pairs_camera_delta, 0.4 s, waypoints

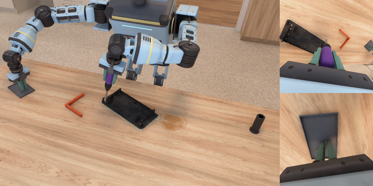R -697 -34 1457, 1 78 63, 53 -54 66, 10. L -145 -63 1153, -24 66 71, -92 -39 5, 34. Base. Camera 942, 1 -76 -65

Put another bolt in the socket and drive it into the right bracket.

R: position x=+0 y=+1 z=+1 rotation rx=+0.0 ry=+0.0 rz=-0.1 grip=-1 | L: position x=+0 y=-1 z=-1 rotation rx=+0.0 ry=+0.2 rz=-0.2 grip=-9 | base forward=+0 left=+0 turn_left=+0.0
